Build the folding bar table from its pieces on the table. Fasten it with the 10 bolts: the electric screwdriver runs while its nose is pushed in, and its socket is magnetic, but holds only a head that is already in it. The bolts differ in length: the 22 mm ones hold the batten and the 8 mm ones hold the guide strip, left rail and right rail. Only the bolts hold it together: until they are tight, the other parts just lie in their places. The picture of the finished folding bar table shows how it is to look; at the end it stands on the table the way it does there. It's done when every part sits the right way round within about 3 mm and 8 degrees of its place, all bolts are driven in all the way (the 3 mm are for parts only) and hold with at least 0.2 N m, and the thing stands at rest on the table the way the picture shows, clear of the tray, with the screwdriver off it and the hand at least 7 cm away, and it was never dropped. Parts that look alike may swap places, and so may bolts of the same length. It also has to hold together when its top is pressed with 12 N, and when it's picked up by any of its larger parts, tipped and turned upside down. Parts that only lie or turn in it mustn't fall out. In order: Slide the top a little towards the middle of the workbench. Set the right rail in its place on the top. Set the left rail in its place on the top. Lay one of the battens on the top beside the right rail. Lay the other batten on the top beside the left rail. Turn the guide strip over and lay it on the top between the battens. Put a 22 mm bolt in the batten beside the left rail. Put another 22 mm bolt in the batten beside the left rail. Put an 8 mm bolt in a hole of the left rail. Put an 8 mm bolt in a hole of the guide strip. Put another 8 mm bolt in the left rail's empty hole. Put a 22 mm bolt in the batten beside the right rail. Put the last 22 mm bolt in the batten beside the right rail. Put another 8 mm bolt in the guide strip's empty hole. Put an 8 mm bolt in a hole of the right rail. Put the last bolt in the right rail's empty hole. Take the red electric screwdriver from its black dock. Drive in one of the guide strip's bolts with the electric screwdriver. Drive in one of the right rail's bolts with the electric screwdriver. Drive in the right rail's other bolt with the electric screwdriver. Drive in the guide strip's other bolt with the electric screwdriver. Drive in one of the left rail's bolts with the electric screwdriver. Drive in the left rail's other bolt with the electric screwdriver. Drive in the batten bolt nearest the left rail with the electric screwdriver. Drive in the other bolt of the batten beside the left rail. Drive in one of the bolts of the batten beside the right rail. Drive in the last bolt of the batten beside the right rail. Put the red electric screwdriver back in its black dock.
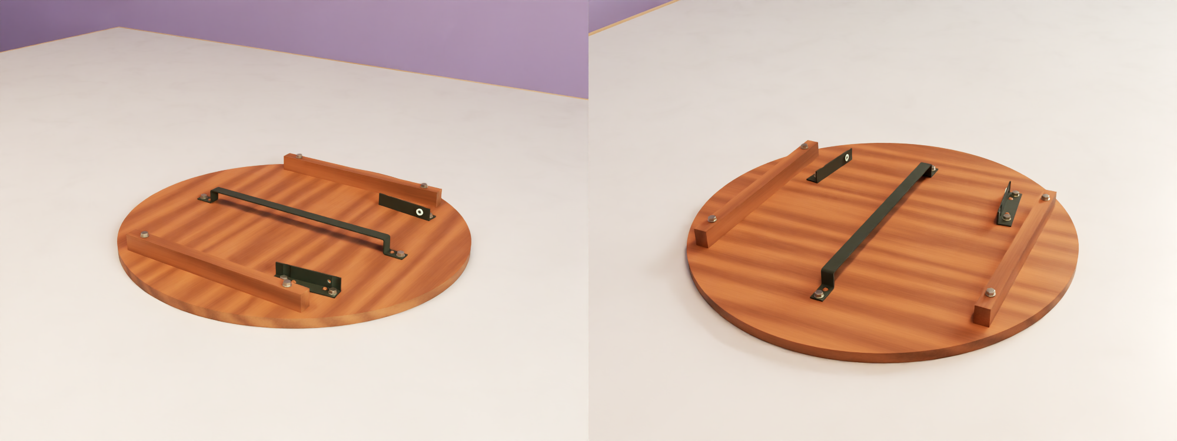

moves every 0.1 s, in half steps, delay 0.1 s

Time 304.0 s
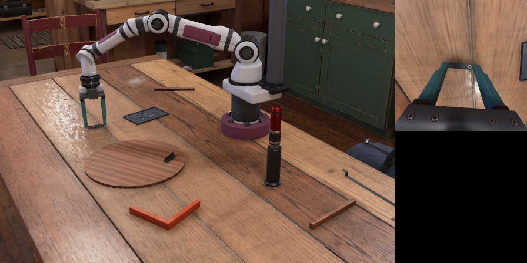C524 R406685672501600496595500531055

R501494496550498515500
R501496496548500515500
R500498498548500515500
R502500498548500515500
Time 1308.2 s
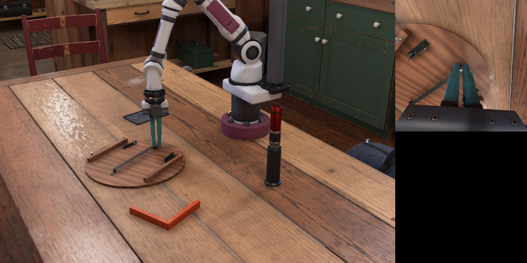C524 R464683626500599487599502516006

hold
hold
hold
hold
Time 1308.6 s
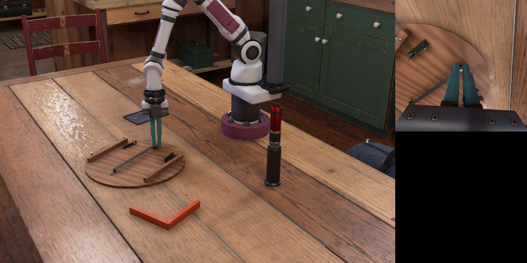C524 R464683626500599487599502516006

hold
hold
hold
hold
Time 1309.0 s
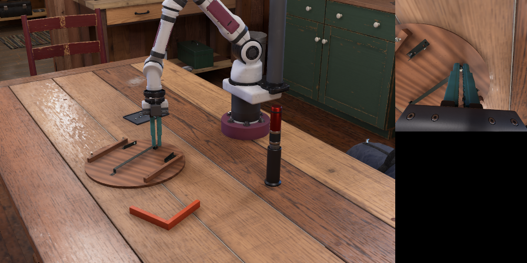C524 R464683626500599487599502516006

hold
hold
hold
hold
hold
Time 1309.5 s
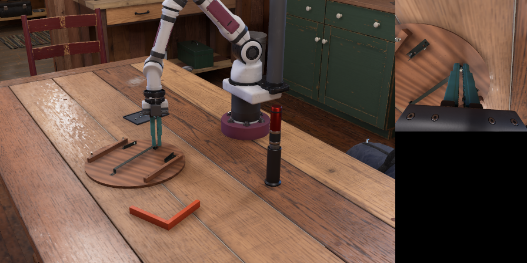C524 R464683626500599487599502516006

hold
hold
hold
hold
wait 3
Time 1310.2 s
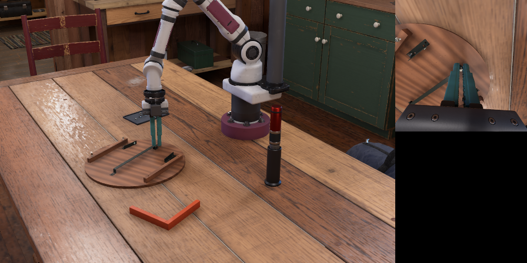C524 R464683626500599487599502516006

hold
hold
hold
hold
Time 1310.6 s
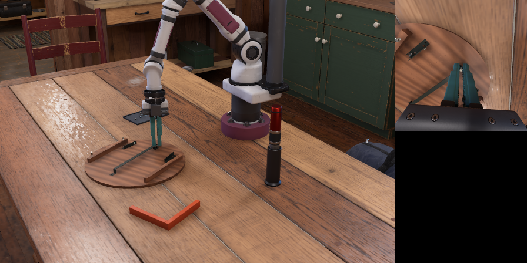C524 R464683626500599487599502516006

hold
hold
hold
hold
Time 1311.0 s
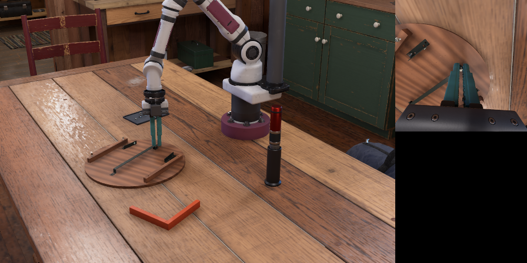C524 R464683626500599487599502516006

hold
hold
hold
hold
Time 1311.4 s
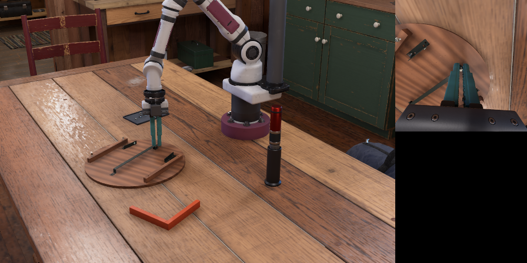C524 R464683626500599487599502516006

hold
hold
hold
hold
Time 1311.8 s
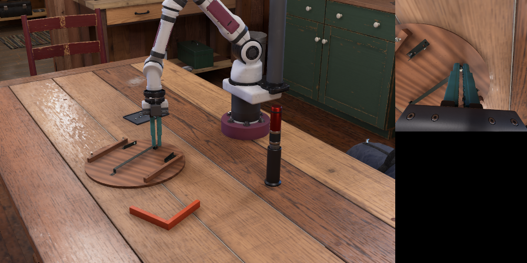C524 R464683626500599487599502516006

hold
hold
hold
hold
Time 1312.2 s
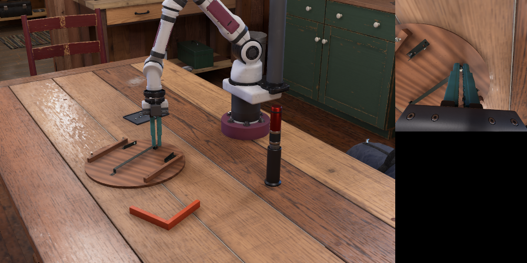C524 R464683626500599487599502516006

hold
hold
hold
hold
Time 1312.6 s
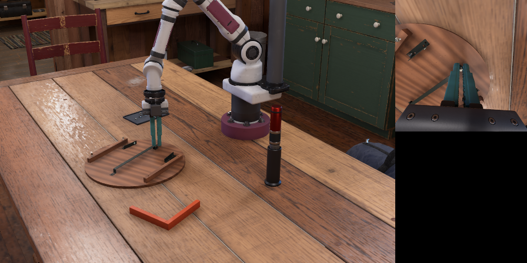C524 R464683626500599487599502516006

hold
hold
hold
hold
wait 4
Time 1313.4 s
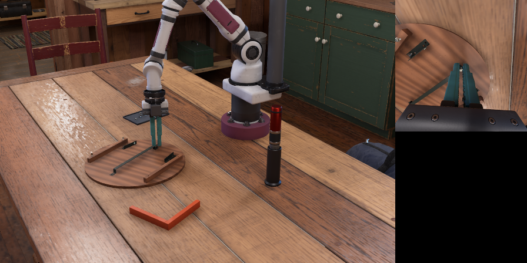C524 R464683626500599487599502516006

hold
hold
hold
hold
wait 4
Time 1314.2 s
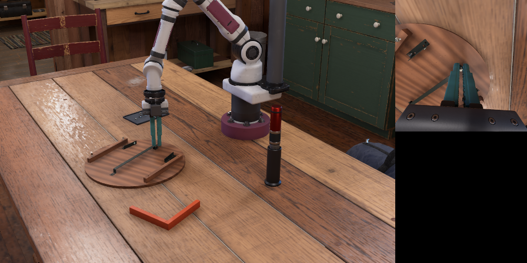C524 R464683626500599487599502516006

hold
hold
hold
hold
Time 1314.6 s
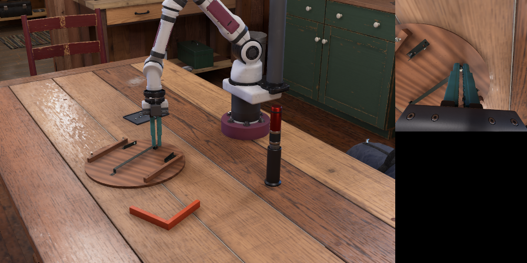C524 R464683626500599487599502516006

hold
hold
hold
hold
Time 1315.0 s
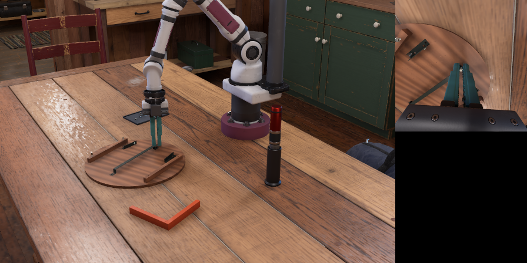C524 R464683626500599487599502516006

hold
hold
hold
hold
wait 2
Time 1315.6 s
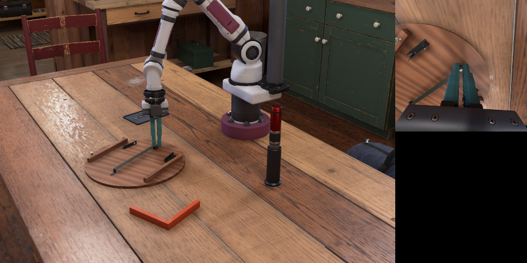C524 R464683626500599487599502516006

hold
hold
hold
hold
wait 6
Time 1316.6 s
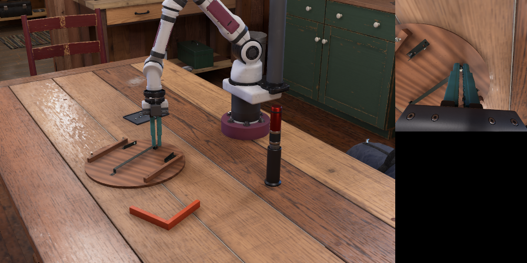C524 R464683626500599487599502516006

hold
hold
hold
hold
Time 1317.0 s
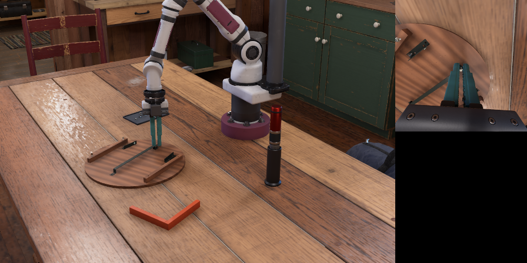C524 R464683626500599487599502516006

hold
hold
hold
hold
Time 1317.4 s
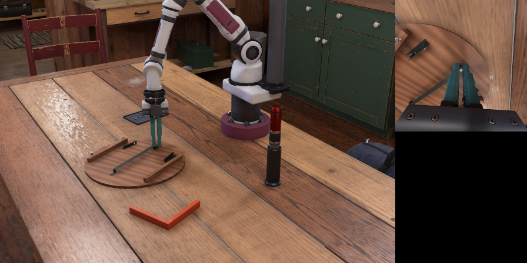C524 R464683626500599487599502516006

hold
hold
hold
hold
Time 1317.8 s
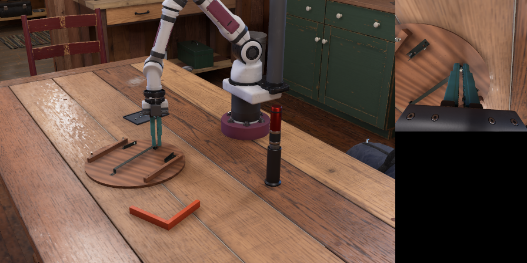C524 R464683626500599487599502516006

hold
hold
hold
hold
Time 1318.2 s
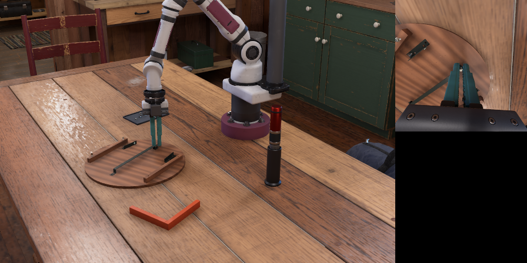C524 R464683626500599487599502516006

hold
hold
hold
hold
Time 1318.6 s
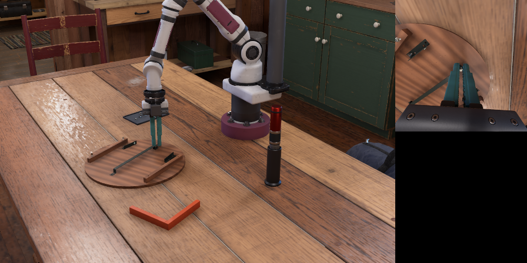C524 R464683626500599487599502516006

hold
hold
hold
hold
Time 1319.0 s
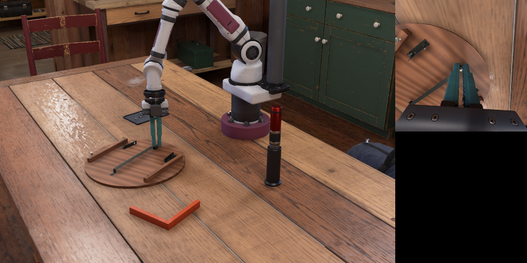C524 R464683626500599487599502516006

hold
hold
hold
hold
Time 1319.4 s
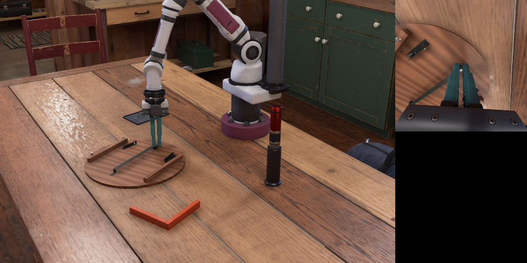C524 R464683626500599487599502516006

hold
hold
hold
hold
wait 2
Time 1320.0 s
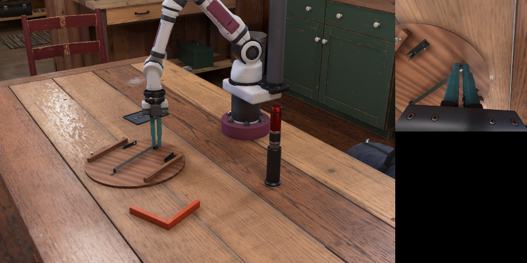C524 R464683626500599487599502516006

hold
hold
hold
hold
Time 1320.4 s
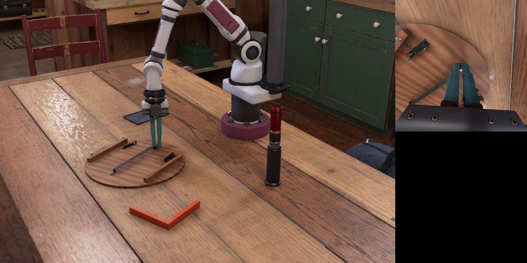C524 R464683626500599487599502516006

R500498500
hold
R500498500
hold
hold
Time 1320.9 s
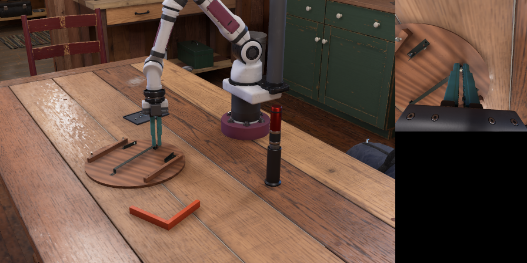C524 R464683626500599487599502516006

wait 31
R500500500496500499500
R500502502488500500500
R498502502486500499500
R498500500
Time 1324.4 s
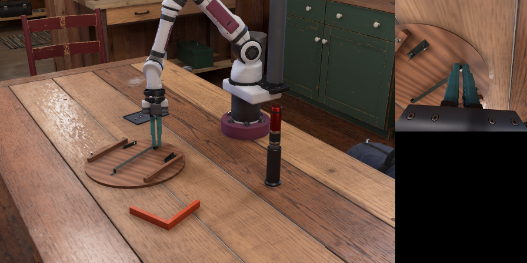C524 R464683627500598482599503516006

hold
hold
hold
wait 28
R502500500504500501500
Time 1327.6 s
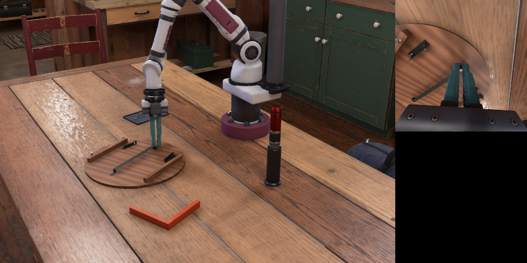C524 R464683626500598480599503516006

R502498500508500503500
R500498500509500504500
hold
hold
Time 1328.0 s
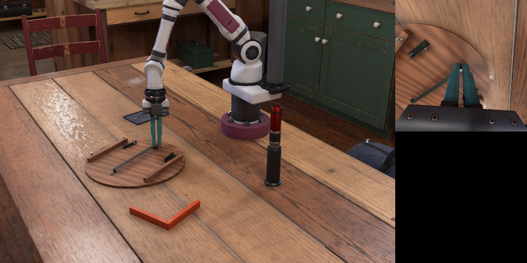C524 R464683626498599485599504516006

hold
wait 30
R498500498500500498500
R498500500501500494500
R500500500501500494500
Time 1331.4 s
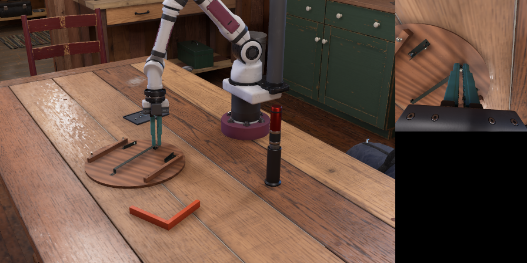C524 R464683626499599486599503516006

R500500500
hold
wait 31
R500502500
hold
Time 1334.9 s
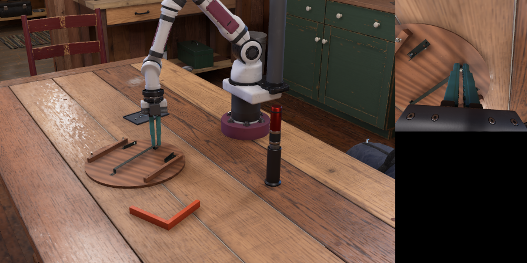C524 R464683626502599486599501516006

R500502500
R500502500
R500502500
R500502500
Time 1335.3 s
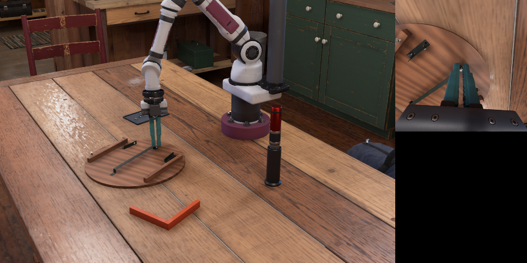C524 R464683626502599486599501516006

R500502500
R500502500
R500504500
hold
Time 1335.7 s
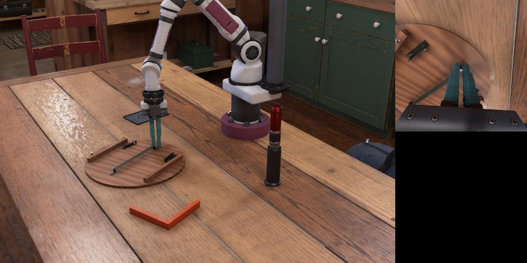C524 R464684626502599486599501516006

R500502500
hold
hold
hold
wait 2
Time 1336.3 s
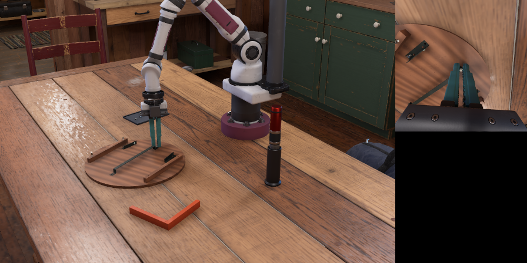C524 R464684626502599486599501516006

hold
hold
hold
hold
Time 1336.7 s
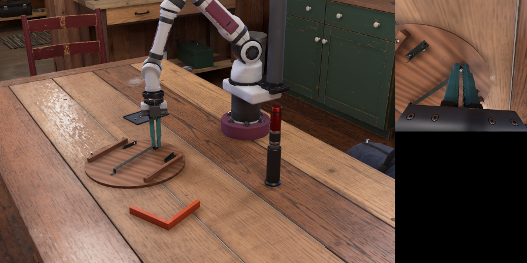C524 R464684626502599486599501516006

hold
hold
hold
hold
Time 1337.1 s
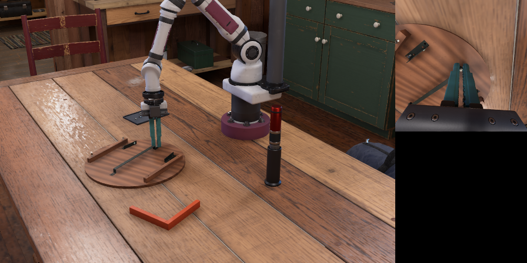C524 R464684626502599486599501516006

hold
hold
hold
hold
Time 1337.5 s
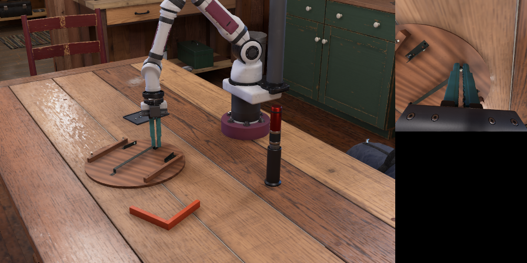C524 R464684626502599486599501516006

hold
hold
hold
hold
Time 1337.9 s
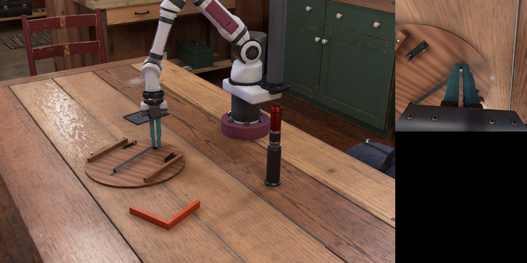C524 R464684626502599486599501516006

hold
hold
hold
hold
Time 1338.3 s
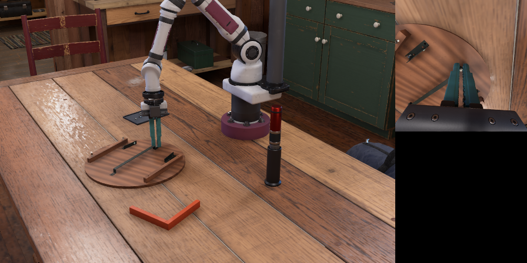C524 R464684626502599486599501516006

hold
hold
hold
hold
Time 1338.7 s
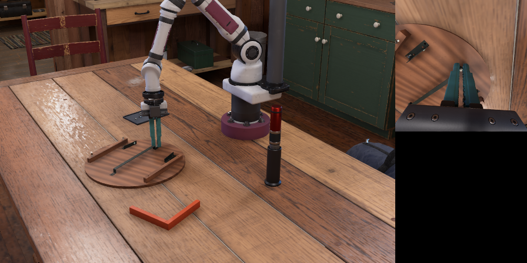C524 R464684626502599486599501516006

hold
hold
hold
R500500500500500500509
hold
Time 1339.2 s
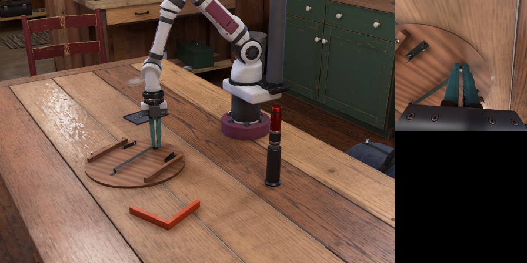C524 R464684626502599486599501516006

hold
hold
R500500500500500500515
R500500500500500500505
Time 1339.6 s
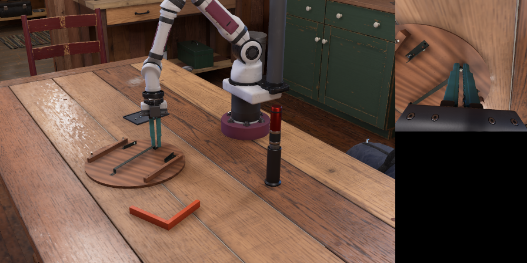C524 R464684626502599486599501516013

R500500500500500500497
hold
hold
R500500500500500500497
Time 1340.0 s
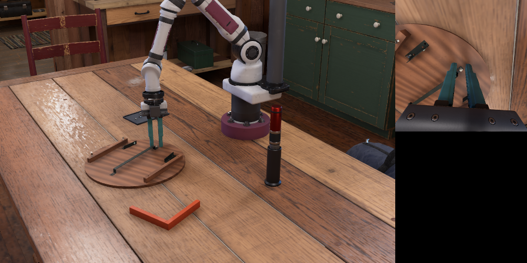C524 R464684626502599486599501516017

hold
hold
R500500500500500500497
hold
hold
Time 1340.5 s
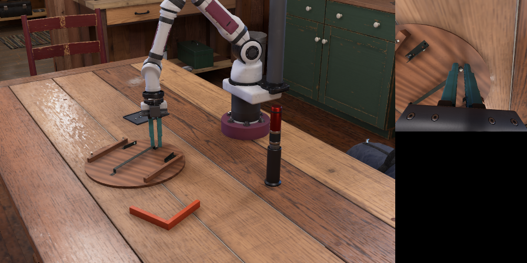C524 R464684626502599486599501516011

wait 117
R500496500
R502480500
R506462501499506496508
R521464506496520487500
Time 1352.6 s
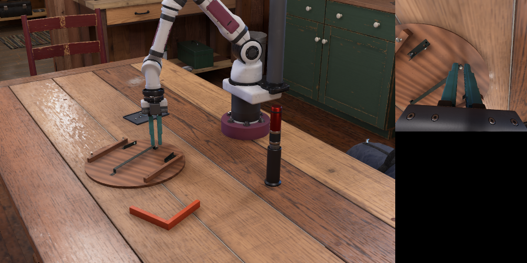C524 R464681626502599486599500516011

R537476509494538477500
R548490507492552466500
R552500503491560462500
R552502495489562459500
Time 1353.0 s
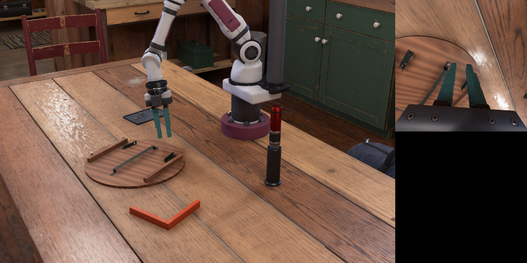C524 R473677628515596478597481484019

R547500488487562459500
R540496483487562459500
R530490479487562459500
R520486477487562461500
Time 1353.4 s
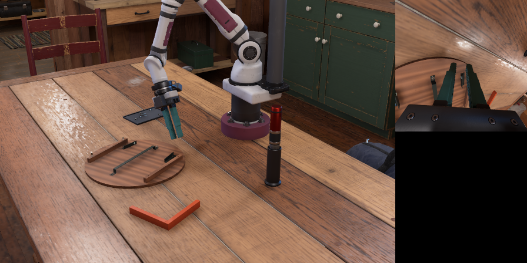C524 R482676625528587459569452446019

R511484475484560463500
R501482474482560462500
R492480476482560462500
R483478481482558464500
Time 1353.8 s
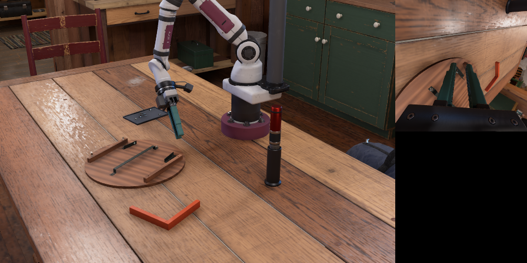C524 R484672619526572436522431431019

R475478483482558466500
R466478488482560466500
R461480493480558466500
R454480498477558467500
